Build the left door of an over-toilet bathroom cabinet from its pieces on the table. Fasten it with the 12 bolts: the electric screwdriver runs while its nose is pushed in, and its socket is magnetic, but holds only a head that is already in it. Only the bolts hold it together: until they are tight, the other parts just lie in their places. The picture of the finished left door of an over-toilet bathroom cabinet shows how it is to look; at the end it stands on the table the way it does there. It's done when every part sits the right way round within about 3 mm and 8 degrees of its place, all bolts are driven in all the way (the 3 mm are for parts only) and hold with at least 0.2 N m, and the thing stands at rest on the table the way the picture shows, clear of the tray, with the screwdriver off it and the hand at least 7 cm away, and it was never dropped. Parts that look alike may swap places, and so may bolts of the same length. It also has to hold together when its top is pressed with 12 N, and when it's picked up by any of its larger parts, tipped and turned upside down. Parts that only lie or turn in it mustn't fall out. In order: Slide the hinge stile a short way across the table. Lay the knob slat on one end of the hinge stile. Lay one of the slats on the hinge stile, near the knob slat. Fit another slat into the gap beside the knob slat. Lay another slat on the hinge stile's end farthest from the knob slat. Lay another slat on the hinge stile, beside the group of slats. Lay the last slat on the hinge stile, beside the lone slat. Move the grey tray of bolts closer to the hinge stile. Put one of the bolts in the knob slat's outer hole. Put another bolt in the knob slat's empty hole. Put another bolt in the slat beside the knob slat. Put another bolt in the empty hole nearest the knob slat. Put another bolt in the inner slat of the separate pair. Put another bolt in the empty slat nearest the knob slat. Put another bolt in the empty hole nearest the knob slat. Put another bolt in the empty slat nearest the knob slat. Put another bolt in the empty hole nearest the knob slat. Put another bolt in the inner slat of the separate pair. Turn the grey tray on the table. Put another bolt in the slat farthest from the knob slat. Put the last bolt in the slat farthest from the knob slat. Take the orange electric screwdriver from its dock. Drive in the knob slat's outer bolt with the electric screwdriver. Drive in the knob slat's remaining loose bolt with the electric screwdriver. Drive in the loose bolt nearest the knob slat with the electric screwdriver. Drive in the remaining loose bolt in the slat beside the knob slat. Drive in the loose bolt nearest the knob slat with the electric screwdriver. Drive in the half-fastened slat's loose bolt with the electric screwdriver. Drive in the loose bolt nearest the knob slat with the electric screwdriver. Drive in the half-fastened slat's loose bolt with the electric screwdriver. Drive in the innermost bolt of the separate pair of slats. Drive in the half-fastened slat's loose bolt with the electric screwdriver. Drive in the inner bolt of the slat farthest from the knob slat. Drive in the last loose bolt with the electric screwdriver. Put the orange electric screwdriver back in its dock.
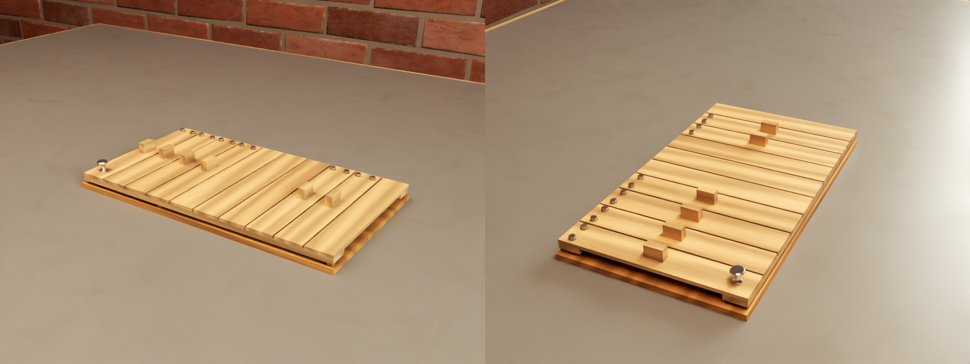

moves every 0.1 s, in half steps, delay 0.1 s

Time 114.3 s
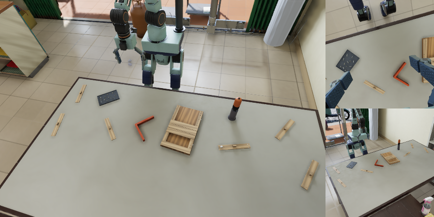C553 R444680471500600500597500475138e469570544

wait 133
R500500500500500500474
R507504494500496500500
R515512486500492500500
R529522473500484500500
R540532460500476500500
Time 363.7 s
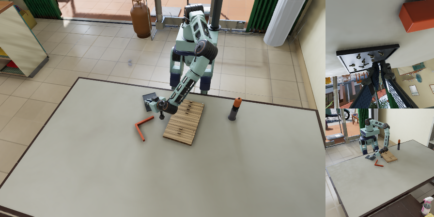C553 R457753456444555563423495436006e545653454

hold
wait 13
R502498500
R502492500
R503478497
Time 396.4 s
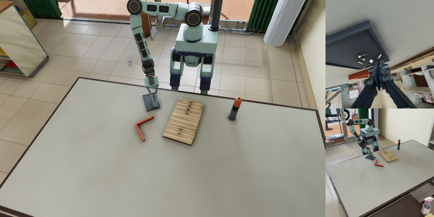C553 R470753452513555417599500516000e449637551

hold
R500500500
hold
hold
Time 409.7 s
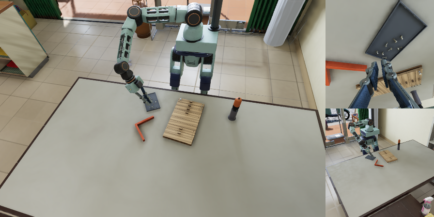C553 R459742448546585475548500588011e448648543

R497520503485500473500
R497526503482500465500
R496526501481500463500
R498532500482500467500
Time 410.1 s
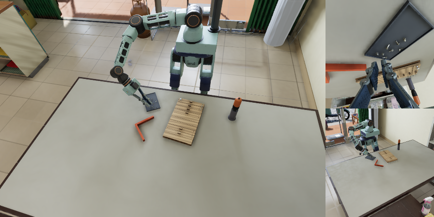C553 R458747448565567464548500588011e449668546

R498528499486500476500
R500524500492500485500
R500518500496502493500
R500512500
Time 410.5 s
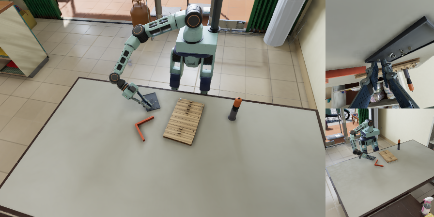C553 R458752448573555460548500588011e451679544

R498504500500500500500
hold
R500502500
hold
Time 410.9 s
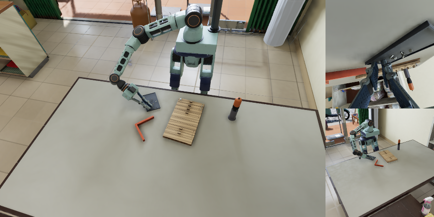C553 R458753448574554459548500588011e451680544

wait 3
R500502500500500502494
R500502500500500502494
R500502500500500500492
hold
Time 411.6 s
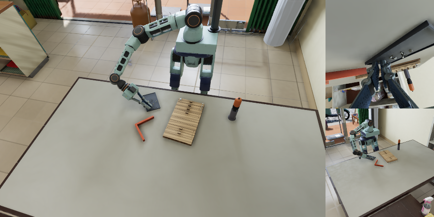C553 R458753448573555459548500588007e451679544

hold
hold
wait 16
R500496500
R500486500
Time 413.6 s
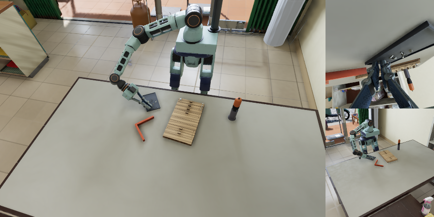C553 R458753448573555460548500588006e451679544

R500470500
R503460497500502502500
R513456493503508505500
R525458486506514509500
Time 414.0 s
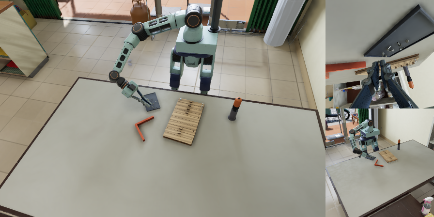C553 R460745447571557458550500586006e450673548

R542466476511522514500
R555478465515530519500e493422530
R566488456518536525500
R571494453522540524500
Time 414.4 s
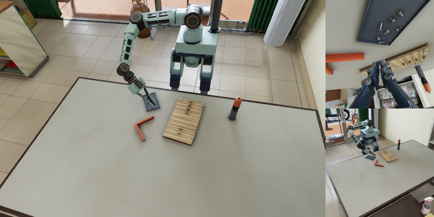C553 R471740440552571452568500573006e448655552

R573496450523540521500
R572498448525540521500
R566496450527538518500e578336330
R562490449526536516500e604364330
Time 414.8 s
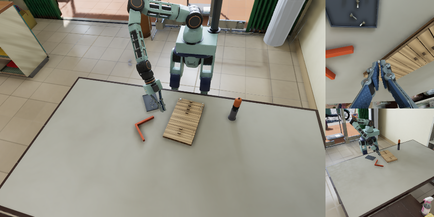C553 R485739430528584454585500553006e453628533

R563492444528538514500e625398340
R566498439531540511500
R567498437533542511500
R568496439533542509500
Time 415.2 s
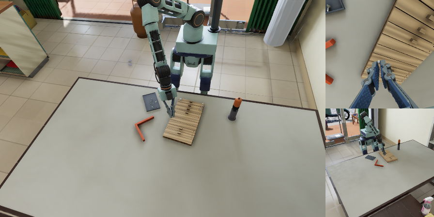C553 R501738416507596472597499522006e484605492

R568496439532542507500
R567498437533542502500
R567500437535542500500
R563504444534540496500
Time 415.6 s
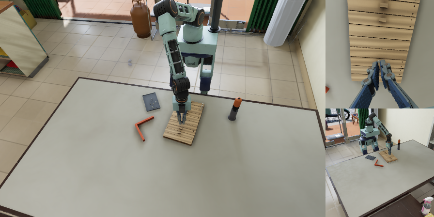C553 R516737403500600498600500490006e501614473

R555510452528536496500
R544514459521530495500
R534518468516522496500
R522522479511514495500
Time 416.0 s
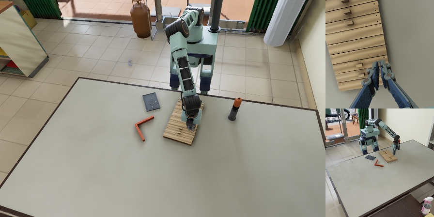C553 R526739394505599515595500469006e510629463

R510520489505508497500
R501514496
R500508498
hold
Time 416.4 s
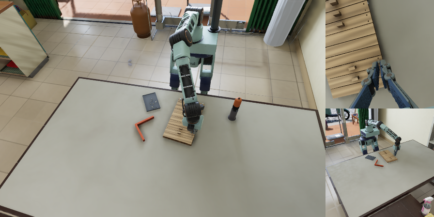C553 R529742392507598518593500464006e514639459

hold
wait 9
R500502502
R502506508
R502510510
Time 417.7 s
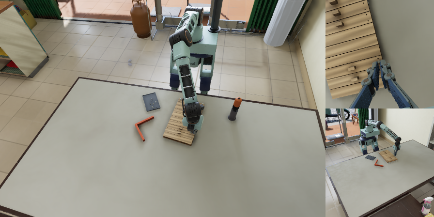C553 R529743393507598518593500464006e514639459

R500510508
R499510506
R501510504
R500510502
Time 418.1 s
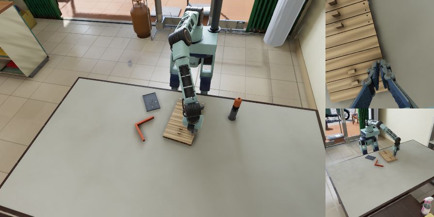C553 R529745394507598518593500464006e513638459

R500510500
R500508500
hold
R500502500
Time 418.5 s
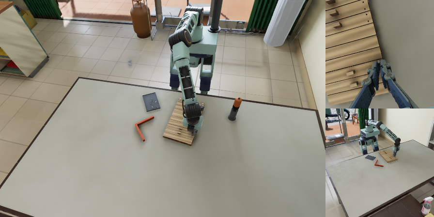C553 R529747394507598518593500464006e513639459

hold
hold
hold
R500500500500500502514
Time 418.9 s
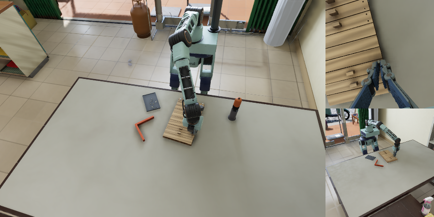C553 R529747394507598518593500464006e513639459

R500500500500500502505
hold
hold
hold
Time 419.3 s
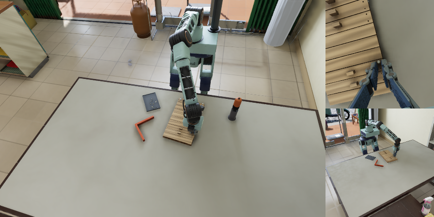C553 R529747394506598518593501464011e514639459

hold
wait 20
R500496500
R500490500
R497482503498498500500
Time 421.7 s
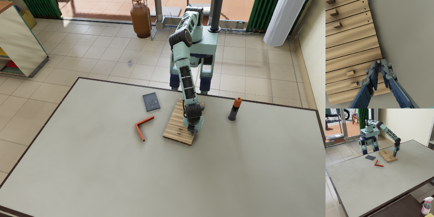C553 R529746394506598518593501464011e514639459

R491478506498494500500
R479474515494488501500
R469472526490480502500
R456474539486472503500e452428540
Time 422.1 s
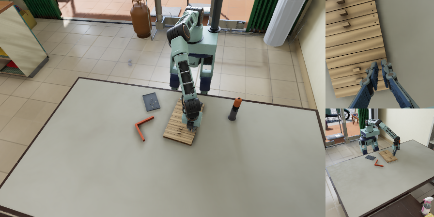C553 R526742397504599515596500471011e511633461

R448480549482464502500
R437486558480456501500
R430492561478454501500
R425496567477452499500
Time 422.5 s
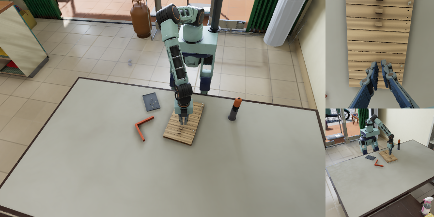C553 R513738408500600500600500500011e500616472

R424496569478452495500e420460588
R424496569478452493500
R425500567477452491500
R427500566479450488500e391526622
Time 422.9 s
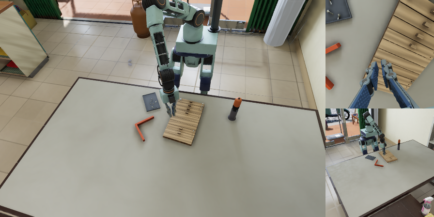C553 R496738423506598483593501536011e484606491

R427500566481450488500
R419500568482452486500
R418498564482452484500
R423502559484456483500
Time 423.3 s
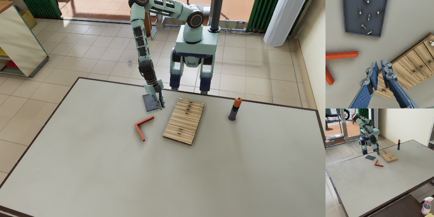C553 R479737437523594474574501567011e461615520

R434508552488462482500e452604595
R450512540492470485500
R464514529496478491500
R479512515497486495500
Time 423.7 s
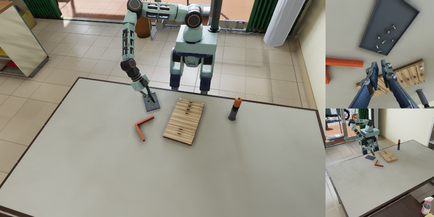C553 R465739447540588474554500584011e450635542

R488512509499492496500
hold
hold
hold
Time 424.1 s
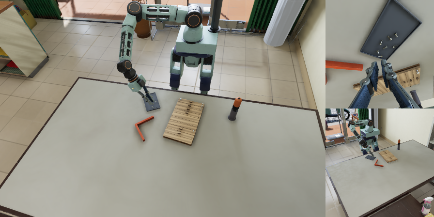C553 R463741449544586475549500587011e449641543

hold
hold
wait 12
R500502500498500499500
R500506500496500493500
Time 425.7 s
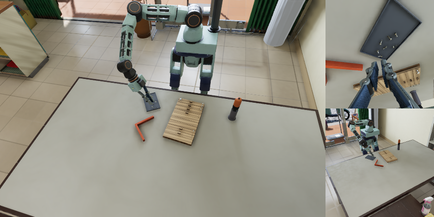C553 R463741449544586475549500587011e449641543

R498512500492500485500
R498520500486500476500
R499524502483500469500
R497528505479500464500
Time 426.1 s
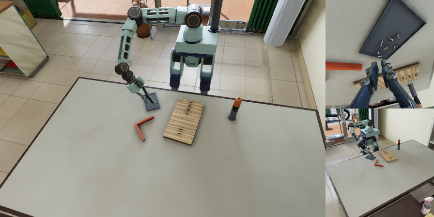C553 R463745449558575468549500587011e448655548

R497530503480500466500
R499532502483502471500
R500526502490500482500
R500520500495500489500
